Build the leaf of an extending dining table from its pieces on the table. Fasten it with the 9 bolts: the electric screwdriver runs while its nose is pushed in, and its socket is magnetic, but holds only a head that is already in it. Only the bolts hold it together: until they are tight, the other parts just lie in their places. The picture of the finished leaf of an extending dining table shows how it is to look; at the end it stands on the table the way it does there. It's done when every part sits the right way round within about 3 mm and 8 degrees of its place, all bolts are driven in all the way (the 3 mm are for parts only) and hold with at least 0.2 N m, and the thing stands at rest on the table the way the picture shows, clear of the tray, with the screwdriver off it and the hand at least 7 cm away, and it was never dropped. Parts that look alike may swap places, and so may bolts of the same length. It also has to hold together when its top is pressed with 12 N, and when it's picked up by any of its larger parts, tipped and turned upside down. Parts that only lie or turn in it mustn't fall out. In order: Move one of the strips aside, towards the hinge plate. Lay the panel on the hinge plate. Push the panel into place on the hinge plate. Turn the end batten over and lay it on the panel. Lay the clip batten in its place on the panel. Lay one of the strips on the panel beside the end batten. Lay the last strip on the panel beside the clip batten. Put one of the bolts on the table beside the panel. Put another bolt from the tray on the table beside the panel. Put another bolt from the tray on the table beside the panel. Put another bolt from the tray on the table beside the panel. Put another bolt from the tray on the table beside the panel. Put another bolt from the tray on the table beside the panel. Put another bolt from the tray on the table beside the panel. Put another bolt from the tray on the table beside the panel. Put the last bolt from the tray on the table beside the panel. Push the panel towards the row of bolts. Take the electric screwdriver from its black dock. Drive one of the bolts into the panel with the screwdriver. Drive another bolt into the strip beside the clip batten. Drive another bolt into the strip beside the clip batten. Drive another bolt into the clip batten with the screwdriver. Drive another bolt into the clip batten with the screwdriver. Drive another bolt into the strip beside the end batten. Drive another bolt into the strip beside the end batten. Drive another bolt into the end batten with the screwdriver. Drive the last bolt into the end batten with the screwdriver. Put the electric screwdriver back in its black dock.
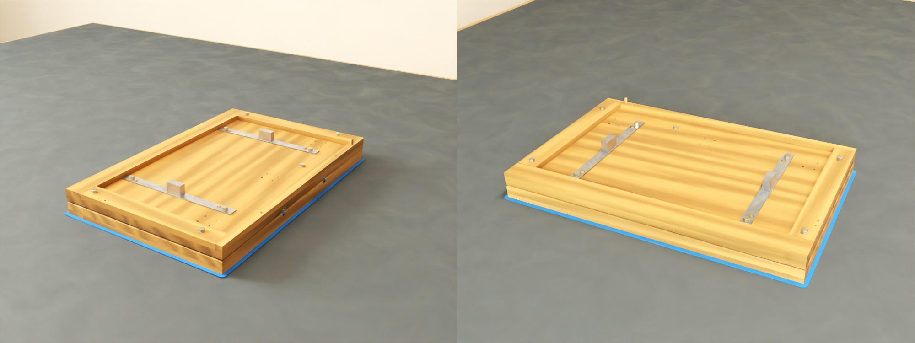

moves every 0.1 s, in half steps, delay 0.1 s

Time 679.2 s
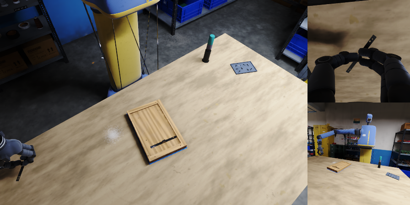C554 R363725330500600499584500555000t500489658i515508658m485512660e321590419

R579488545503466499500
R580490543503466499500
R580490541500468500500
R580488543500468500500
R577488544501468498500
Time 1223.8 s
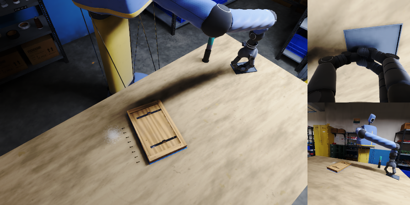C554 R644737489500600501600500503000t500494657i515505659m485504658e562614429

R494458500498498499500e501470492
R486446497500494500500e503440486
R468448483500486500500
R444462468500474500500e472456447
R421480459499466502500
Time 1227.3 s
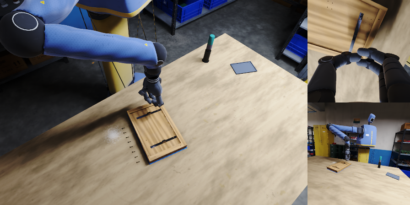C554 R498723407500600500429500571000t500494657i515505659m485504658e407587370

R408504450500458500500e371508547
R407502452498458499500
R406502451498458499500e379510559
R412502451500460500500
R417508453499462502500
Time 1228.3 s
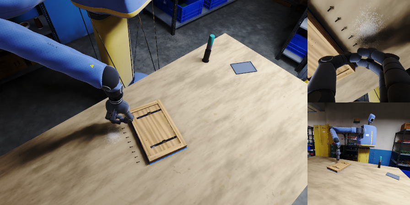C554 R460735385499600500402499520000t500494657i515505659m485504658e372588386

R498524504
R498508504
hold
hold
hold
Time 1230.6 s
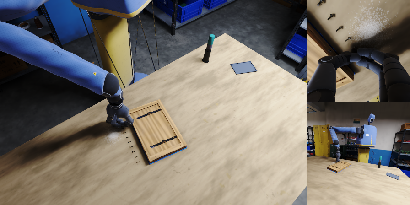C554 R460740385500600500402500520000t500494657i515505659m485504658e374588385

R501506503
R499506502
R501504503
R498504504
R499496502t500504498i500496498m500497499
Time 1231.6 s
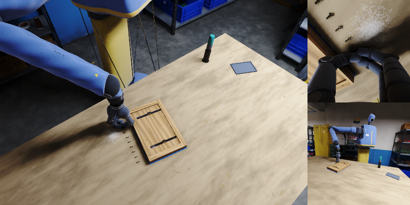C554 R461742385500600500402500520000t500494657i515505659m485503659e376587383

hold
Ri500497499
Rt500503499
hold
Rt500502499
Ri500498499m500499500
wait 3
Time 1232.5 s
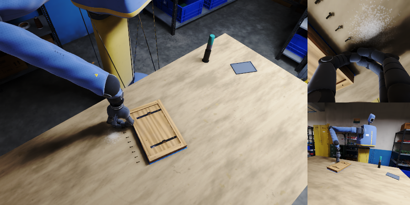C554 R461742385500600500402500520000t500494657i515505659m485504659e376587384

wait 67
Rt500501499m500500499
Rt500498500i500501500m500502500
Rt500494501i500505500m500507501
R498496504t500491502i500508501m500509502
Rm500508501
Rt500495501i500505501m500506501
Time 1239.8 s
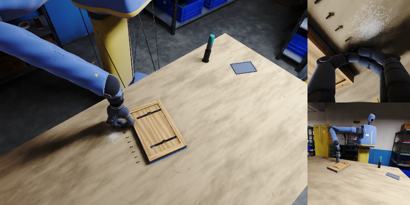C554 R460742386500600500402500520000t500490658i515509659m485509659e376587384

hold
Rt500498500m500501500
R502498501
R502498501500498500500
hold
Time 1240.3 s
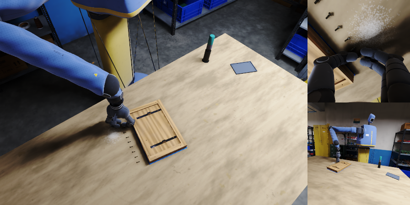C554 R460742385500600500402500519006t500485658i515513660m485514660e376587384

R500494504e506494496
R500490504
R500484504t500499501
R499478502t500499501
R497466501t500501500
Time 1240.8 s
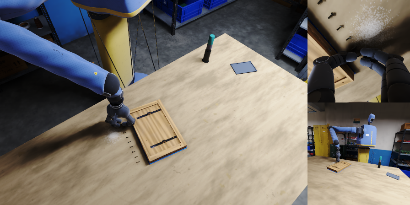C554 R461740386500600500402500519007t500484659i515513660m485514660e376586384

R497454501
R499438502
R501430503500502500500t500496500i500504500m500504500
R506436502500504500500
R514450503500506500500t500495500i500505500m500504500
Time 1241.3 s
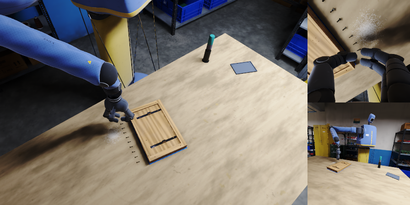C554 R461725386501600500402501520011t500482659i515516660m485516660e367584389

R523468503499508502500t500489500i500511500m500511500
R528484505501510503500t500496500i500504500m500504500
R533490505502512501500t500490500i500510500m500511500
R533492505500514500500t500498500i500502500m500502500
R533492505500514500500t500490501i500510500m500510500
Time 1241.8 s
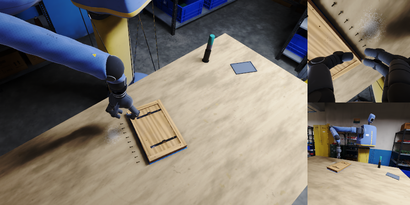C554 R467720386500600501404500528029t500473659i515525660m485525660e371584387

R532490506500512500500t500498500i500502500m500502500
R530490506500512500500t500492501i500510503m500510503
R533490505500514500500t500499499i500502500m500502500
R539490505500516500500t500494504i500510508m500510508
R547490506500518500500t500495503i500505503m500505503
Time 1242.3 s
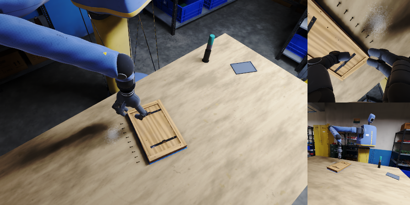C554 R477718387500600501409500542046t500466659i515534662m485534662e381585381

R565490511500524500500t500491511i500513515m500512515
R581490513500532500500t500483515i500512511m500512511
R592490514500538500500t500474513i500519509m500519509
R595492511500540500500t500478507i500520504m500519504
R597498511497540501500m500516501e605502465
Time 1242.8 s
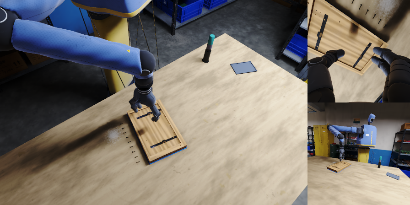C554 R498717389500600501425499566095t500439677i515556678m485556677e402586372

R599504512498540499500m500509501
R599506512500538500500t500498500i500503500e607502475
R594510512500538500500
R594510512498538499500e602504483
R586518511498536499500
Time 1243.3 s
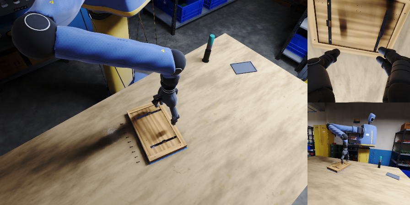C554 R522719391499600501450499587109t500434677i515565679m485565678e426587366

R568526508498528499500
R545538505501518498500
R521552502501508498500
R504554500
R497542501
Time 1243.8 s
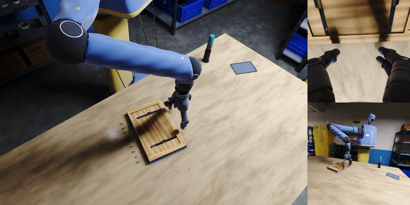C554 R535731392499600501467499594110t500433677i515566679m485565678e446592364

R497524503
R498508504
R498502504
hold
hold
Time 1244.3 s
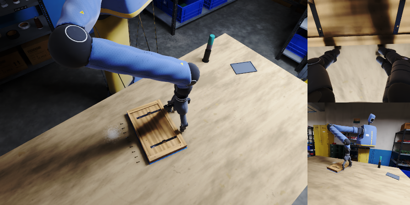C554 R535735392500600501467499594110t500433677i515566679m485565678e446594364

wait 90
R497496501
R496496500
R492496499
R486496497
R481496494
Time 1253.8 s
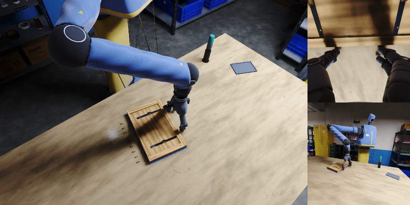C554 R534735392500600501467499594110t500433677i515566679m485565678e445594364

R480498492
R478498491e480494501
R470500490
R466502488
R464504488
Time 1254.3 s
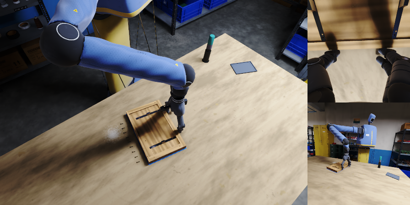C554 R531734390501600501467500595110t500433677i515566678m485565678e440592365

R468502489
R473500493
R480500496
hold
hold
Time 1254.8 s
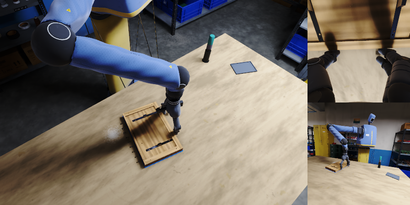C554 R526735388501600501467500594110t500433677i515566678m485565678e435592365

hold
hold
hold
hold
hold
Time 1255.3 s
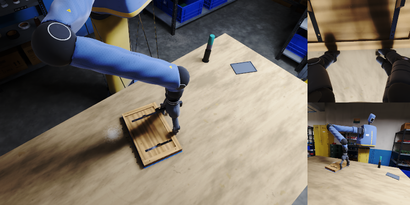C554 R525735388500600501467499594110t500433677i515566678m485565678e436592365

Rt500499500
Rt500499499
hold
hold
hold
hold
Ri500499499
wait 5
Ri500500501
hold
Rt500500501
hold
hold
R496498498
R494498500
R490498498
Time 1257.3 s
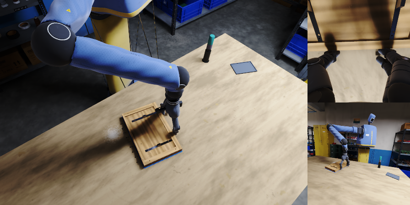C554 R525735388500600501467499594110t500433677i515566678m485565678e435592365

R486498497
R483498493
R481498494t500499499
R479498494
R479500494499500502500
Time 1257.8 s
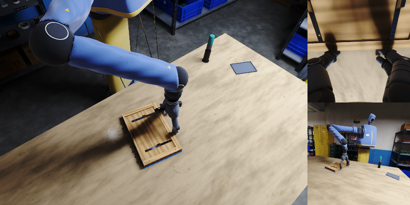C554 R525735387501600501467500594109t500434677i515567678m485565678e434592365

R479500494
hold
hold
hold
hold
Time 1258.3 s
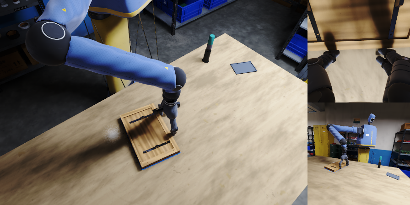C554 R522735386500600501467500594110t500432676i515566678m485565678e432592365

Rt500501501
hold
hold
hold
hold
R496498500
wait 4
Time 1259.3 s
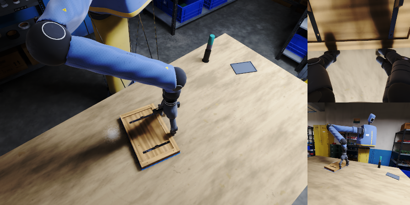C554 R522735386500600500467500594110t500433677i515566678m485565678e432592365

hold
hold
Rt500499499
hold
hold
hold
hold
Ri500500499
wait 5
Ri500500501
hold
Rt500499501
hold
hold
hold
